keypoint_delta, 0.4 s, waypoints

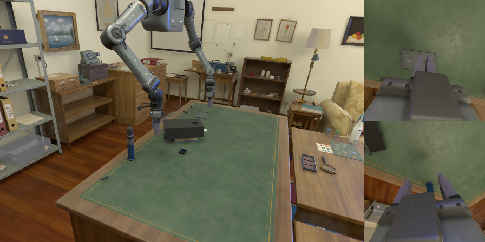R -125 567 1178, 0 100 0, 25 0 -97, 70. L 278 638 1861, 8 100 -4, -29 -2 -96, 10. Base. Camera 750, 2 40 92, 100 -5 0

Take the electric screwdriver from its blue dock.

R422452474475500490526500512 L487543515483502508482502508 B500500500
